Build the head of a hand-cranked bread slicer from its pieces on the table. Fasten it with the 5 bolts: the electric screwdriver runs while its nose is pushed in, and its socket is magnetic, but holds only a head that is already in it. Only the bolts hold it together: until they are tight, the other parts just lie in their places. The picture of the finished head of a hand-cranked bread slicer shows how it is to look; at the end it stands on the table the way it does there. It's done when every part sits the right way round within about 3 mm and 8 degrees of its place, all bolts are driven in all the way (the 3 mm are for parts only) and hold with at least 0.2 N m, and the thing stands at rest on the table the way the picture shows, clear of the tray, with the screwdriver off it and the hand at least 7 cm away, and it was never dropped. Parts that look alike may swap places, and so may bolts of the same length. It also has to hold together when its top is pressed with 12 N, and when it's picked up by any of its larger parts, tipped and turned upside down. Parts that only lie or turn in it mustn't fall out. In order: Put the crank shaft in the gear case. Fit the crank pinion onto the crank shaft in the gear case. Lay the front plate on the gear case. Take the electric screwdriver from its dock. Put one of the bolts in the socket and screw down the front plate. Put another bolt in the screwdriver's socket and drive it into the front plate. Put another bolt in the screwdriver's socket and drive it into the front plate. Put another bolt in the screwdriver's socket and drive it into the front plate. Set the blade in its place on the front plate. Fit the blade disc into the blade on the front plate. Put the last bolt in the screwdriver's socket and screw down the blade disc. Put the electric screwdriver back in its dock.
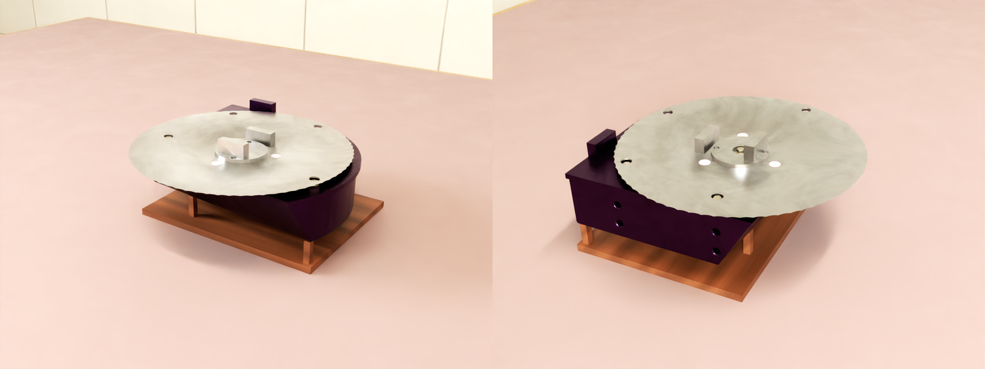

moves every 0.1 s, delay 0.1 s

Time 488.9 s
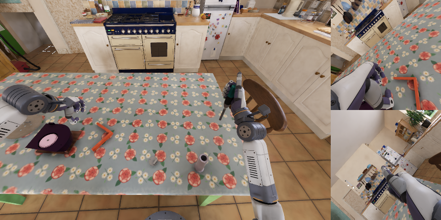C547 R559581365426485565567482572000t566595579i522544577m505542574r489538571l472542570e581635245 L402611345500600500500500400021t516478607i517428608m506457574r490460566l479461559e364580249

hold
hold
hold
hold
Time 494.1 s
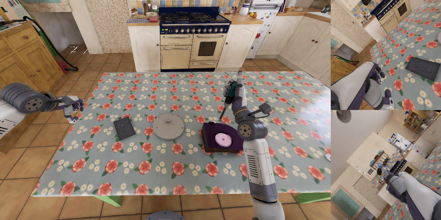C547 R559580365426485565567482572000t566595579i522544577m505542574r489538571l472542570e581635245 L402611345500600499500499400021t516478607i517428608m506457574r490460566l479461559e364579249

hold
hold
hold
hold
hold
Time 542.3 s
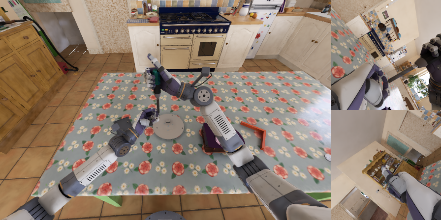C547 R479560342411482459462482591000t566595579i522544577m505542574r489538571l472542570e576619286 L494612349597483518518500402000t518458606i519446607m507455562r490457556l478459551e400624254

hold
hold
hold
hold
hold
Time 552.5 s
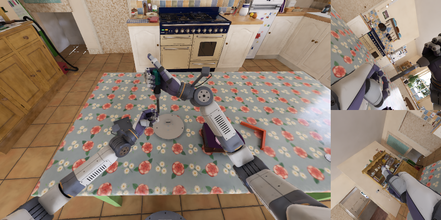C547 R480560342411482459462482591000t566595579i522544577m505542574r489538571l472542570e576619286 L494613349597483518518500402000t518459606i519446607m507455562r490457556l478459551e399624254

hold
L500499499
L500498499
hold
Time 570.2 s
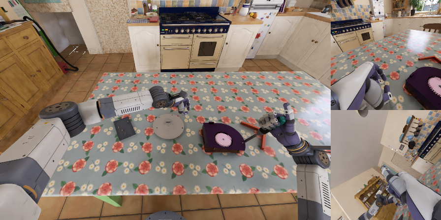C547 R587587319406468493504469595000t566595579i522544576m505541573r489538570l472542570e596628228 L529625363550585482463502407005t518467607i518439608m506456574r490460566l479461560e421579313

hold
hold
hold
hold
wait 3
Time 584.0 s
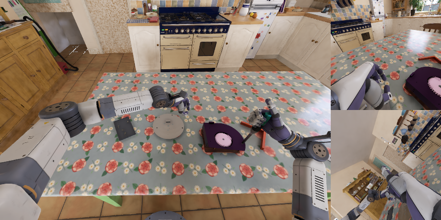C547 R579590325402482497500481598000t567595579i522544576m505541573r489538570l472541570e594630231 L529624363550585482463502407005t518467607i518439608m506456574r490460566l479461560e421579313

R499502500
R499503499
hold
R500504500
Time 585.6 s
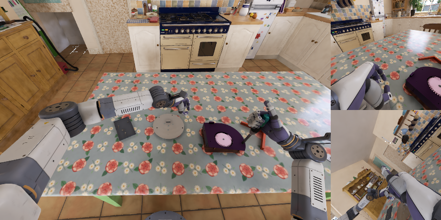C547 R579592324401484496500480598000t567594579i522544576m505541573r489538570l472541570e594630231 L529624363550585482463502407005t518467607i518439608m506456574r490460566l479461560e421579313

hold
hold
hold
hold
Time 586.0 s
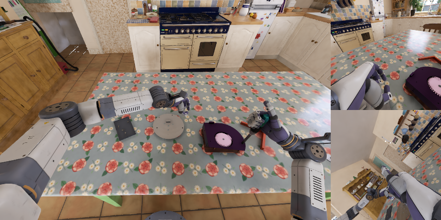C547 R579593325401484496499480598000t567594579i522544576m505541573r489538570l472541570e594630232 L529624363550585482463502407005t518467607i518439608m506456574r490460566l479461560e421579313

R502505501
hold
hold
R501505501
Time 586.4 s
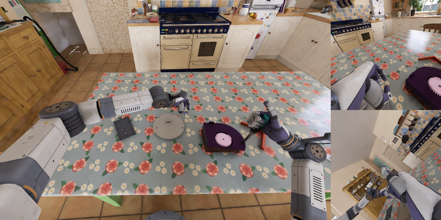C547 R579593325401484496499480598000t567594579i522544576m505541573r489538570l472541570e594630232 L529624363550585482463502407005t518467607i518439608m506456574r490460566l479461560e421579313

hold
hold
R502505501
hold
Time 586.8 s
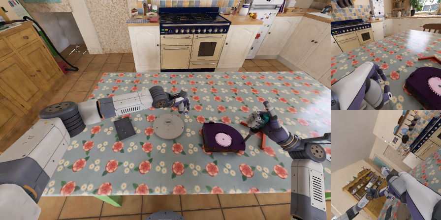C547 R579593325401484496499480598000t567594579i522544576m505541573r489538570l472541570e594630232 L529624363550585482463502407005t518467607i518439608m506456574r490460566l479461560e421579313

R502505501
hold
hold
hold
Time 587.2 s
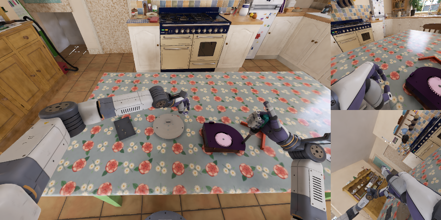C547 R579593325401484496499480598000t567594579i522544576m505541573r489538570l472541570e594630232 L529624363550585482463502407005t518467607i518439608m506456574r490460566l479461560e421579313

hold
hold
hold
hold
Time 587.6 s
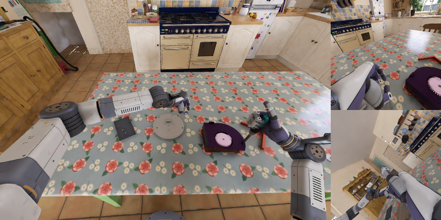C547 R579593325401484496499480598000t567594579i522544576m505541573r489538570l472541570e594630232 L529624363550585482463502407005t518467607i518439608m506456574r490460566l479461560e421579313

hold
hold
Ri500500496m500501494r500501495l500500497
hold
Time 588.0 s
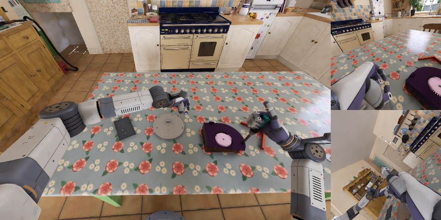C547 R579593325401484496499480598000t567594579i522543576m505541573r489537570l472541570e594630232 L529624363550585482463502407005t518467607i518439608m506456574r490460566l479461560e421579313

hold
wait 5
R502501500
R502498500
R502496501
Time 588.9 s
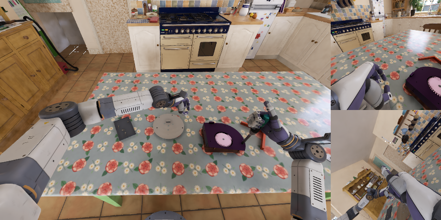C547 R579593324401484496499480598000t567594579i522543576m505541573r489537570l472541570e594630232 L529624363550585482463502407005t518467607i518439608m506456574r490460566l479461560e421579313

R501493501
R501487500
R500481499
R500479499
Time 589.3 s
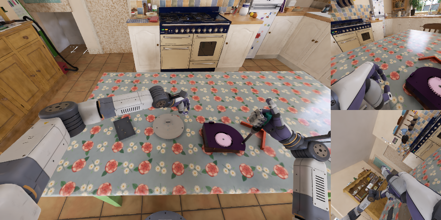C547 R579589324402483496500481598000t567594579i521543576m505540573r489537569l472540569e594630232 L529624362550585482463502407005t518467607i518439608m506456574r490460566l479461560e420579313

R499481499
R500488500
hold
hold
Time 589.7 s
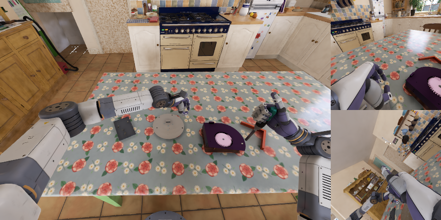C547 R579583324402483496500481598000t567594579i522543576m505540573r489537569l472540569e597629232 L529624363550585482463502407005t518467607i518439608m506456574r490460566l479461560e421579313

hold
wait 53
R500499500
R500494500
R500490500
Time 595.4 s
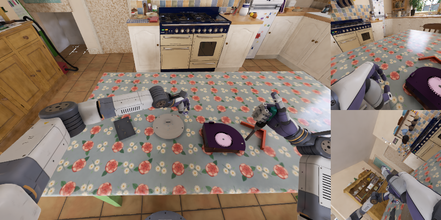C547 R579583324402482496500481598000t567594579i522543576m505540573r489537569l472540569e597629233 L529624363550585482463502407005t518467607i518439608m506456574r490460566l479461560e421579313

R500492500
hold
hold
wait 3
B500495500
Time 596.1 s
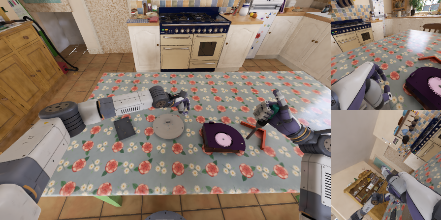C547 R579580324402483496500481598000t567594579i522543576m505540573r489537569l472540569e598628233 L529624363550585482463502407005t518467607i518439608m506456574r490460566l479461560e421579313

B500483500
R501500500 B500468501
B500459501
B501460500
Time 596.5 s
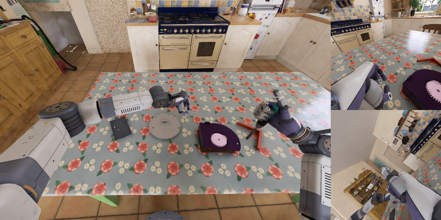C547 R579580324402483497500481598000t567594579i522543576m505540573r489537569l472540569e596628233 L530624363550584482463503407005t518467607i518439608m506456574r490460566l479461560e419579313

B501473500
B500489500
hold
hold
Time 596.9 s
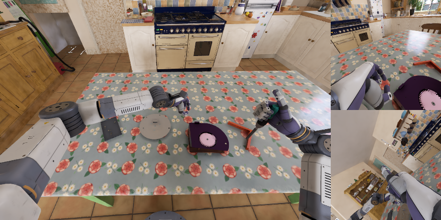C547 R579580325402482496500481598000t567594579i522543576m505540573r489537569l472540569e597628233 L529625362550585482463502407005t518467607i518439608m506456574r490460566l479461560e420579313

hold
hold
hold
hold
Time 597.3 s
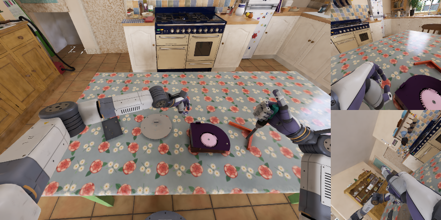C547 R579580325402482496500481598000t567594579i521543576m505540573r489537569l472540569e597628233 L529624362550585482463502407005t518467607i518439608m506456574r490460566l479461560e420579313

hold
hold
hold
hold
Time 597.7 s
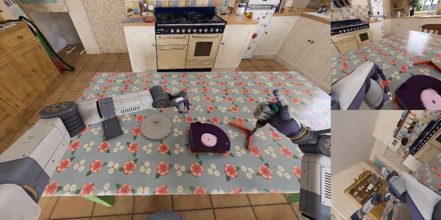C547 R579580324402483496500481598000t567594579i521543576m505540573r489537569l472540569e598628233 L529624363550585482463502407005t518467607i518439608m506456574r490460566l479461560e421579313

hold
hold
hold
hold
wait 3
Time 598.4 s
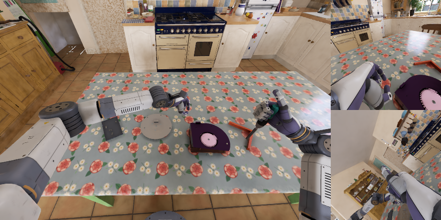C547 R579580325402483496500481598000t567594579i522543576m505540573r489537569l472540569e598628233 L529624363550585482463502407005t518467607i518439608m506456574r490460566l479461560e421579313

L497501500500498500500
L486503498500493501500
L473506496500486503500
L460509494500479504500
L453511493501475505500
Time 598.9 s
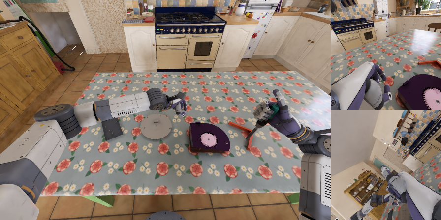C547 R579580324402482497500481598000t567594579i521543576m505540573r489537569l472540569e597628233 L523626362550586487472502404005t518467607i518439608m506456574r490460566l479461560e416581311

L450512493501473506500e475512483
L450511493500473506500
L448513493499473506500
L445514492498472506500e481507485
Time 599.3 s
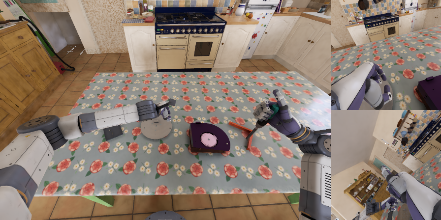C547 R579580324402483497500481598000t567594579i521543576m505540573r489537569l472540569e598628233 L503630360545589506510502401005t518467607i518439608m506456574r490460566l479461560e405586304

L445513493497472506500
L448512495497473505500
L450512494496473505500e489503490
L450512493495473505500
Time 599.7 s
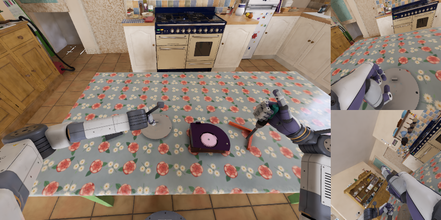C547 R579580325402483497500481598000t567594579i521543576m505540573r489537569l472540569e598628233 L480636358533592519548501413005t518467607i518439608m506456574r490460566l479461560e398590297

L449513494495472505500
L450514494495473505500e493504492
L450513493495473504500
L450511492494473503500
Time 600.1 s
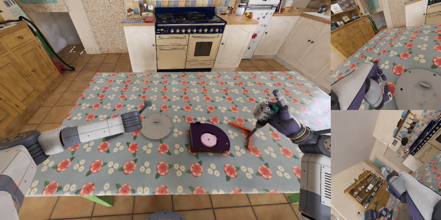C547 R579580325402483497500481598000t567594579i521543576m505540573r489537569l472540569e598628233 L458641355518595524578500438005t518467607i518439608m506456574r490460566l479461560e394591293

L451511493494472503500e493501492
L452512494494473502500
L458514496494476501500
L465516496495480501500
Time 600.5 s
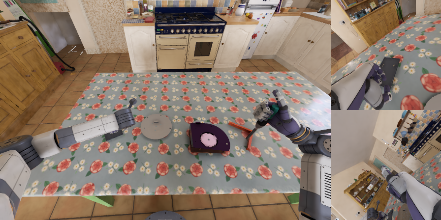C547 R579580325402483497500481598000t567594579i521543576m505540573r489537569l472540569e597628233 L437646352506598521596500473005t518467607i518439608m506456574r490460566l479461560e390592289

L479517498497488501500
L492516499
L499510500
L500504500
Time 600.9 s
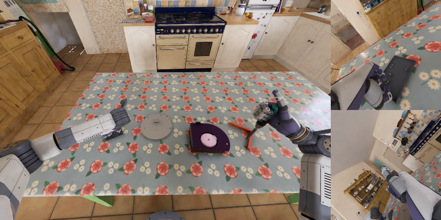C547 R579581324402483497500481598000t567594579i521543576m505540573r489537569l472540569e597628233 L427653351502599517600500492005t518467607i518439608m506456574r490460566l479461560e390595287

hold
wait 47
L498501499500499500500
L494504497500497500500
L491507496500495500500
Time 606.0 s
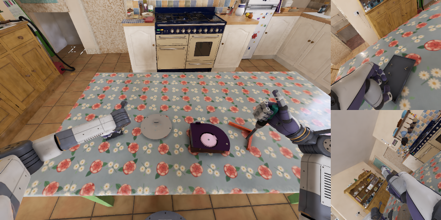C547 R579581325402483496500481598000t567594579i521543576m505540573r489537569l472540569e597628233 L427654351501599517600500492005t518467607i518439608m506456574r490460566l479461560e390595287

L492508496500496500500e498500499
L495509497500497500500
L498508498
L500506498
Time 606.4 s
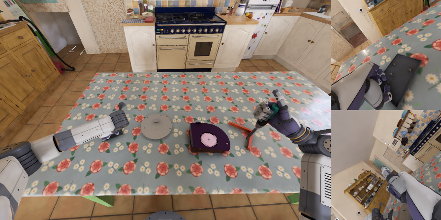C547 R579580325402483496500481598000t567594579i521543576m505540573r489537569l472540569e598628233 L424657349500598517600500498005t518467607i518439608m506456574r490460566l479461560e389595286

hold
hold
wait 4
L500502500
L500503500
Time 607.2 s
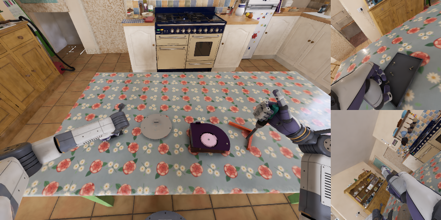C547 R579580325402483496500481598000t567594579i521543576m505540573r489537569l472540569e597628233 L424658349500598517600500499005t518467607i518439608m506456574r490460566l479461560e390596285

L500504500
L500504500
hold
Lt500499500
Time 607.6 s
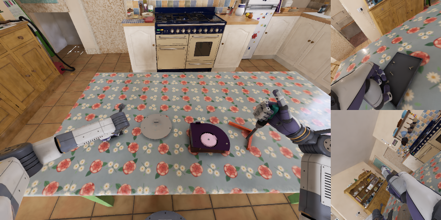C547 R579580325402483496500481598000t567594579i521543576m505540573r489537569l472540569e597628233 L423659349500598518600500499005t518467606i518439608m506456574r490460566l479461560e390596286

Lt500498499i500503499r500500499l500500499
Lt500496498i500505498m500500497r500500497l500500497
Lt500495498i500506498
Lt500495499i501504499m500500497r500500497
L499503499m500500497r500500497l501499498
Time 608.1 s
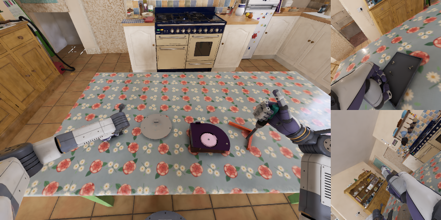C547 R579580325402483496500481598000t567594579i521543576m505540573r489537569l472540569e597628233 L424659349501598517600500499000t518463604i519444606m506456571r490460563l479461557e390596285

Li500502500m500500497l501499498
L500503499t500498500i500502500m500500497r500500497l501499498
Lt500498500i500502500m500500497r500500497l500500498
Lt500498500i500502500m500500497l500500498
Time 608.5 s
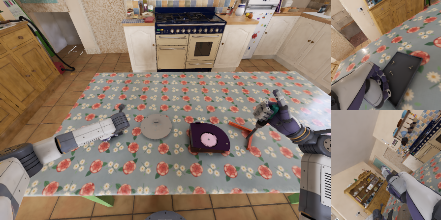C547 R579580325402483496500481598000t567594579i521543576m505540573r489537569l472540569e597628233 L424660349500598518600500499000t518460604i519446605m506456568r490460560l479460555e390596285

L499504500m500500497r500499497l500500498
Lt500497500i501503500m500500497l500500498
Lm500499498l500499498
Lm500499498r500499499
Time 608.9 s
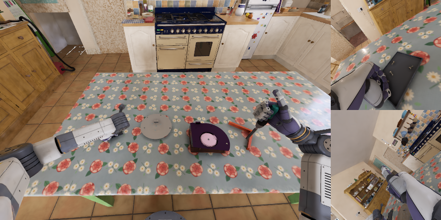C547 R579580325402483496500481598000t567594579i521543576m505540573r489537569l472540569e597628234 L423660349500598518600500499000t519460604i519446606m506456564r490459557l479460552e390596286

L499504500i500503499l500499499
Lr499499499
Lr499499499
Le522553468
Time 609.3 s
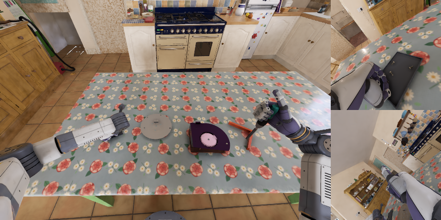C547 R579580325402483496500481598000t567594579i521543576m505540573r489537569l472540569e597628233 L424659349500598518600500499000t518460604i519446606m506455562r490458556l478458551e390596286

hold
L495501496t500495498i501504498r500499500
L496496497
L499490500i501505498
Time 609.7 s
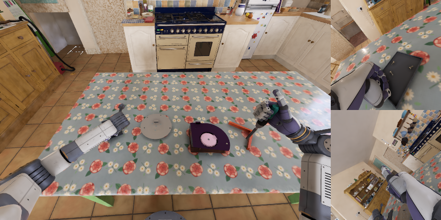C547 R579580325402483496500481598000t567594579i521543576m505540573r489537569l472540569e597628233 L424659349501599517600499499000t518459605i519446606m506455562r490457556l478458551e395609278

L499486501
L500488501t500495497
L500494500t500494497i500506497
hold
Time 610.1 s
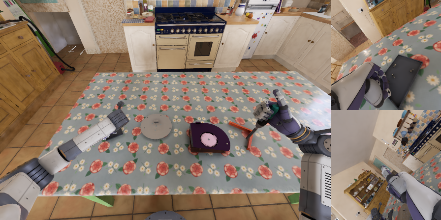C547 R579580325402483496500481598000t567594579i521543576m505540573r489537569l472540569e597628233 L423654349500598517600500499000t518459605i520446607m506455562r490457556l478458551e394608278

Li501506497
hold
hold
hold
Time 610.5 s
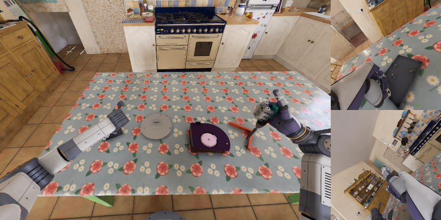C547 R579580325402483496500481598000t567594579i521543576m505540573r489537569l472540569e598628233 L423654349500598517600500499000t518459606i519447607m506455562r490457556l478458551e395608278

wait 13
R496497501 L500497500
R485493502500498499500 L501491501
R473488504500497499500 L502487502501502499500
R465486504500496500500 L506488504501504497500
